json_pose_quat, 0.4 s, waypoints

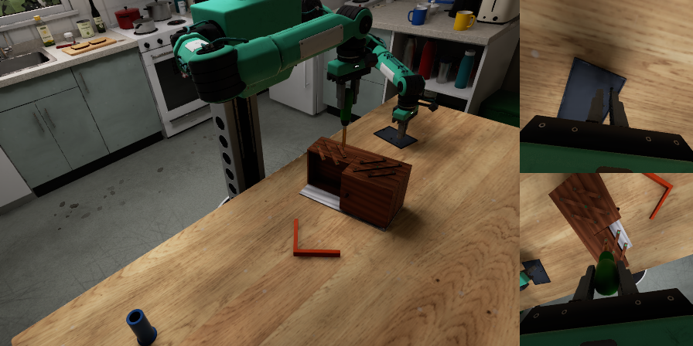R 497 -31 1113, 1 0 -100, -20 -98 0, 34. L 479 373 804, 0 0 -100, 4 -100 0, 11. Base. Camera 1002 -740 1544, -63 47 -61, 65 75 -10
{"right": {"position": [0.497, -0.031, 1.113], "rotation": [0.000, 0.995, -0.103, 0.003], "gripper": 0.034}, "left": {"position": [0.479, 0.373, 0.804], "rotation": [0.000, 1.000, 0.022, 0.001], "gripper": 0.011}, "base": [0.000, 0.000, 0.000]}

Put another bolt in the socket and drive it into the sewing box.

{"right": {"position": [0.499, -0.032, 1.108], "rotation": [0.002, 0.995, -0.102, 0.001], "gripper": 0.000}, "left": {"rotation": [0.001, 1.000, 0.004, 0.001], "gripper": 0.015}, "base": [0.000, 0.001, 0.000]}
